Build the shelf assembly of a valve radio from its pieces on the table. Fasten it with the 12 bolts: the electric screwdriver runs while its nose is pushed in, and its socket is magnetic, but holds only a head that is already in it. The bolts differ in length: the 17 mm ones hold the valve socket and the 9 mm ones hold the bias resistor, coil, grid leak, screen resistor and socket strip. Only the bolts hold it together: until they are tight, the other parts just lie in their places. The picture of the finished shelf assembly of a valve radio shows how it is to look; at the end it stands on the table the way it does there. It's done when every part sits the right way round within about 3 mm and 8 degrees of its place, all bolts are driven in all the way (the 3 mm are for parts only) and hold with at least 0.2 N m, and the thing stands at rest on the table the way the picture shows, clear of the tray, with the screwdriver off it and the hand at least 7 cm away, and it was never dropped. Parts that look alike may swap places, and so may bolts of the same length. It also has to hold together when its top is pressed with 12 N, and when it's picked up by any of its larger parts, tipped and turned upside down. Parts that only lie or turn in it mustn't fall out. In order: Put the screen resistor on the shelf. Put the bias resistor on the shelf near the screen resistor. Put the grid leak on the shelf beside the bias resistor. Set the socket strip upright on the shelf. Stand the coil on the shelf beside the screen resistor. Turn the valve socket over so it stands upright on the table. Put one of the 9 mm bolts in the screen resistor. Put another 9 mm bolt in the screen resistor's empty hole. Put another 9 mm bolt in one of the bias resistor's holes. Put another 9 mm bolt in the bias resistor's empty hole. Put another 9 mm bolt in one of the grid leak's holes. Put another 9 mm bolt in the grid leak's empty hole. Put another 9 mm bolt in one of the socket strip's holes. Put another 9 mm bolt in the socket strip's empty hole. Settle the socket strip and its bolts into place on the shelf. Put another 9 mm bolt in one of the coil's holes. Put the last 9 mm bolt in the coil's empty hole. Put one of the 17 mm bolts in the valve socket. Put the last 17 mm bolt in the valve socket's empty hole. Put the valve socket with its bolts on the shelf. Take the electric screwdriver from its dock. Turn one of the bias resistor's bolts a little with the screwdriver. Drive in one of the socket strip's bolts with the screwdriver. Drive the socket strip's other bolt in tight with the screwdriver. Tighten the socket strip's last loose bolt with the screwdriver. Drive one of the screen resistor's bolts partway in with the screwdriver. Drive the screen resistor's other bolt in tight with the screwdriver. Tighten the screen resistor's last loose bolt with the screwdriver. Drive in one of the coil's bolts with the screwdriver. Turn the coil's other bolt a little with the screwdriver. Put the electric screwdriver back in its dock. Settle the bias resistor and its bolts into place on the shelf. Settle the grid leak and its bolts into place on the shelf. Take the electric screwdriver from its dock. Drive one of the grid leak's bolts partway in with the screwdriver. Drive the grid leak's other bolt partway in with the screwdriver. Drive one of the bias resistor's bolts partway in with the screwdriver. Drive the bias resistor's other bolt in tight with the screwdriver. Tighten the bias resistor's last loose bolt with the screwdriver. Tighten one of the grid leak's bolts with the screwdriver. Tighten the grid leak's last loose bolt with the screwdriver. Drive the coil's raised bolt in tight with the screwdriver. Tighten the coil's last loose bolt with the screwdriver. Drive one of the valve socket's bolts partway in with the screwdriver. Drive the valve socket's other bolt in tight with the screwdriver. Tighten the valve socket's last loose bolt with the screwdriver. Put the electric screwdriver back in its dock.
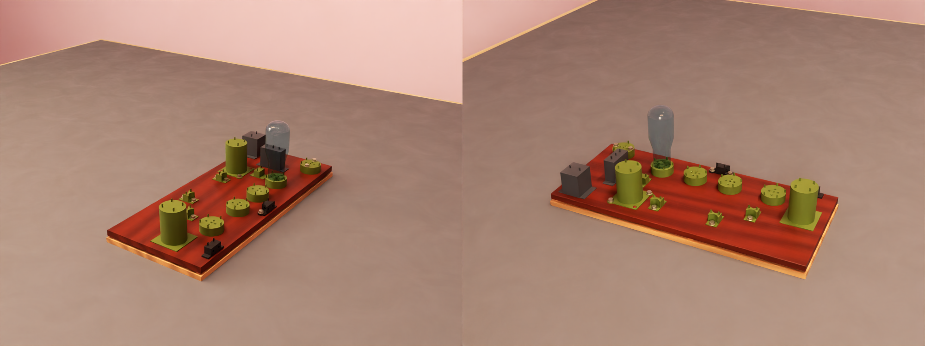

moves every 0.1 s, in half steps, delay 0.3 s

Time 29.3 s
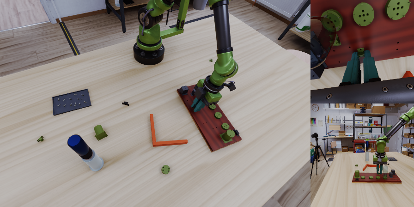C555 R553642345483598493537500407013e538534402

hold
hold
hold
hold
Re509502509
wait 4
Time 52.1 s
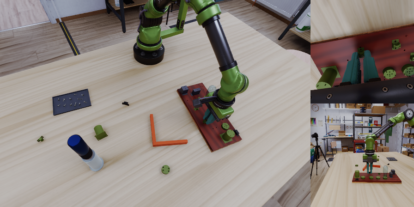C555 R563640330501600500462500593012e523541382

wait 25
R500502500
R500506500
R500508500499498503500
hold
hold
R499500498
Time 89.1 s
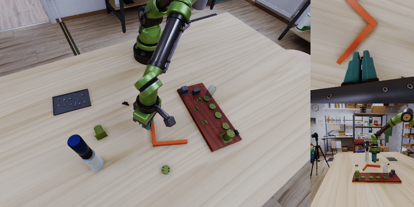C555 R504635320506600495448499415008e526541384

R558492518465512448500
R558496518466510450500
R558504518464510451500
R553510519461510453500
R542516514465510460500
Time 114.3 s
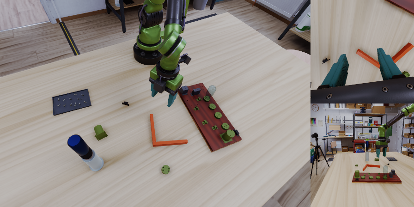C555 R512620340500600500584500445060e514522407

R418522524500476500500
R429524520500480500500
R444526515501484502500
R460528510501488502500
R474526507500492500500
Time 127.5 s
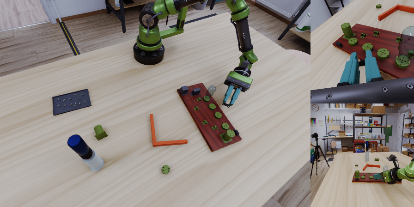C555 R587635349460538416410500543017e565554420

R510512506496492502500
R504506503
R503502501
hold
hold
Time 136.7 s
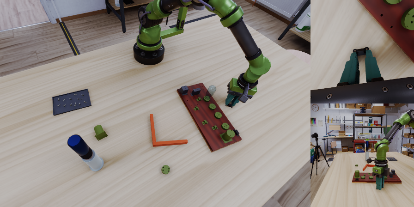C555 R596645358500600500403500523017e537545386

R478470480501550502500
R475482479501556502500
R477492478500556500500
R477500478498556501500
R475504479500554500500
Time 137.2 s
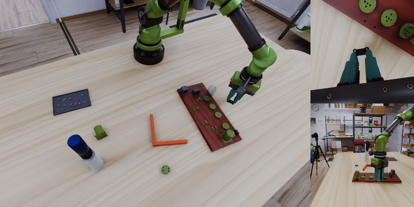C555 R592635355500600500414500550017e533540390

R478508480500548500500
R481512481500540500500
R489520488500526500500
R492526493500516500500
R497522499
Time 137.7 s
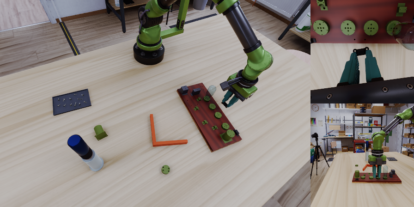C555 R585635349500600500449500586017e532538390

R500514500
hold
R500502500
hold
hold
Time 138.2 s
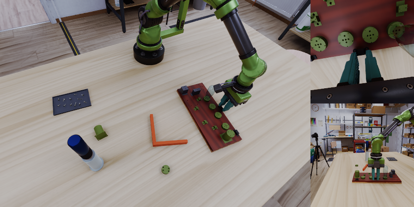C555 R583640347500600500462500593017e533540389

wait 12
R500502500
R500504500
R503506501
R503506501501498502500
hold
R500502500
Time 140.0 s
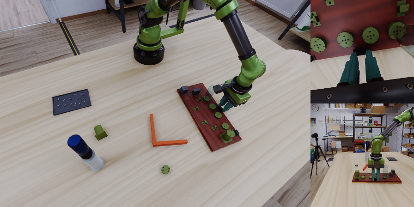C555 R584641347500600500462500592017e533540389

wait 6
R500502500
R500504500498500501514
R500502500500500500504
hold
R499500498
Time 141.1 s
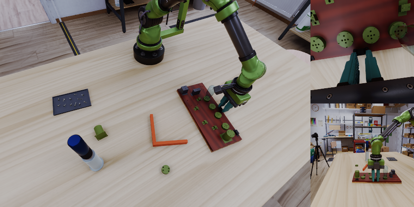C555 R584642347499600500461499592017e534541388

hold
hold
hold
hold
hold
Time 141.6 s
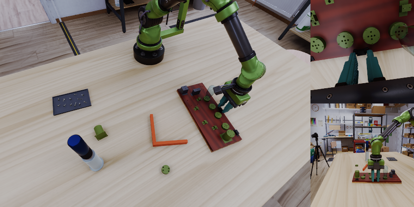C555 R584642347499600500461499592021e534541388

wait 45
R500494500
R498482501500502500500
R493466495500506500500
R479454482500514500500
R465444469500522500500
R453440464500528500500
R446440459500532500539
R438446457500536500500
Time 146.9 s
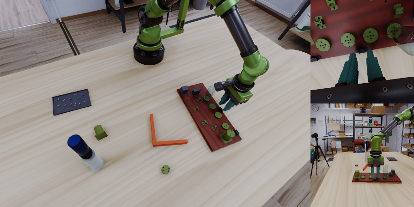C555 R582635345500600500466500594021e531538390

R432454455500540500500
R430462456500542500500
R426470456501542502500
R420478457501542502500
R418482458498542501500
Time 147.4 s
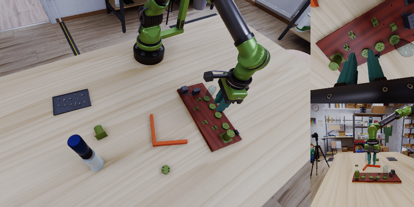C555 R566620335500600500497500600031e523533392

R418486463498544501500
R418490467500544500500
R417492468500544500500
R415494469500544500500
R414496472500544500500
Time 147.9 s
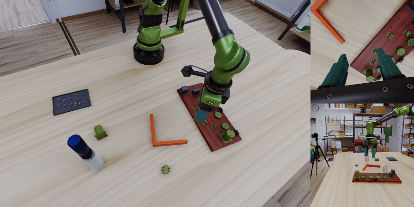C555 R545614323499600500537500593060e516531391

R412498477500544500500
R411500483500544500500
R411500487501544502500
R408502491501544502500
R409506493500544500500
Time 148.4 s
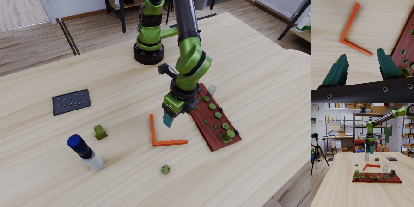C555 R521613316500600500572500570060e510531389

R409510495500544500500
R409510497500544500500
R409510500500544500500
R408514502500542500500
R410516506500542500500
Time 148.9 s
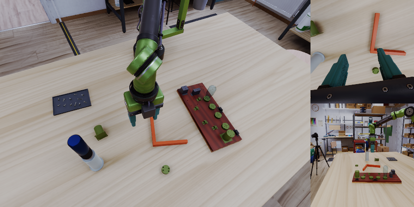C555 R496614313500600501594500534060e503532387

R417518507498540501500
R429522507499534503500
R442524507501528502500
R457522505500520500500
R473520505500512500500
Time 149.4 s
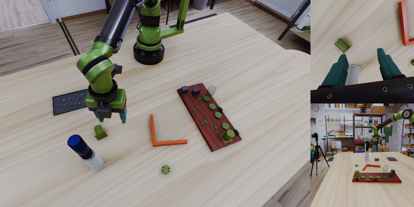C555 R472618314500600501600500495060e496534384

R488516502500506500500
R496512500
hold
hold
hold
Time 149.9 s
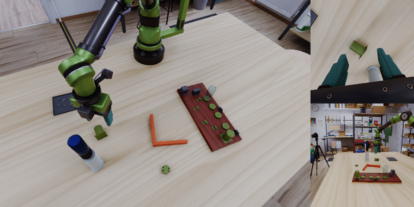C555 R462623316500600501598500478060e493537381

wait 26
R500496500
R500486500498500501500
R497476499494494501500
R494476497483482502500
R490480494472472504492
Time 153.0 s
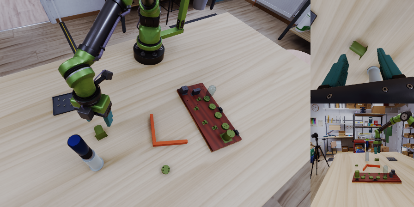C555 R462624316500600501598500478060e492537381

R490490494465466503500
R490496494460460501500
R490498494458458498500
R491500496459458493500
R494504497460460490500e454496525
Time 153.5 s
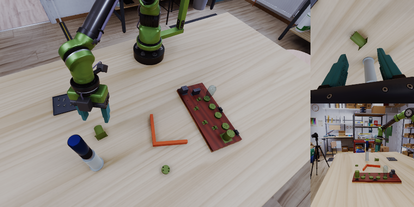C555 R460619315500598482600500497058e491530389

R496514497461460487500e459506509
R497534499465462485500
R497548499468466488500
R497552499476476490500e474538457
R497550499485484494500e486536458
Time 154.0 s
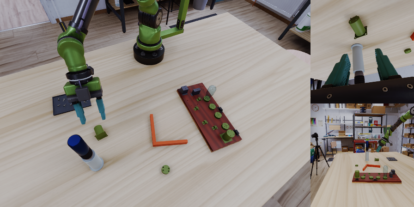C555 R458620314520584450594499535052e479527398

R499544498492492498500e492530465
R500536500496496497500e498524471
R500524500
R500514500e504510486
R500506500
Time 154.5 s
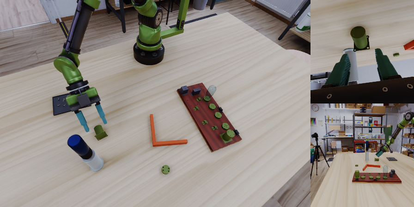C555 R458633313537571441585500553052e472536389

hold
hold
hold
hold
hold
hold
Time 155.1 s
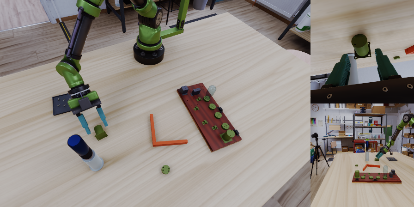C555 R458637314538571441585499553052e472539386

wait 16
R500502500498500501484
R502506499
R502512499
R502516499
R499516498
R499514498
R500514500
R502514499
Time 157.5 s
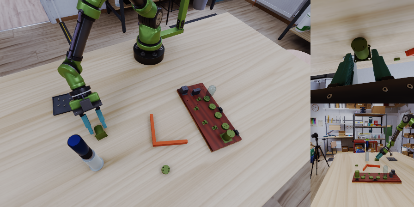C555 R458639313538571440585500553036e472540385

R500512500501500502464
R500506500
hold
hold
hold
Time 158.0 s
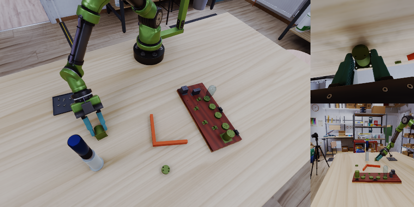C555 R458643313537571440585500553036e471542383

hold
hold
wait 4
Re483498511
hold
hold
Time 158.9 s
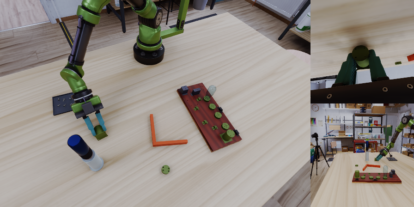C555 R458643313537571440585500553029e471542383

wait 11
R503494501
R507482501503502501500e527486499
R516472500506508503500
R530464500514516508500
R543462504522522511500
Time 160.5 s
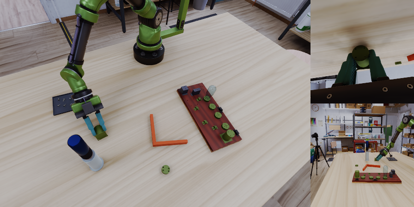C555 R458643313537571440585500553029e469542385

R557462505527528512500
R565466510531534511500
R568474513533534510500
R570480516534536509500
R574482519536538508500
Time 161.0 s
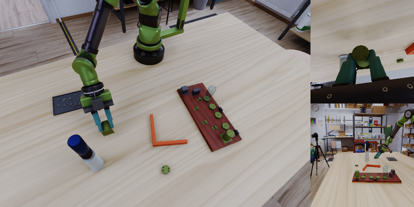C555 R468634314522582447592500539029e487531389

R576486522537538505500
R576492527538538502500
R576496531538540500500
R576496534538540495500
R576498536539540492500
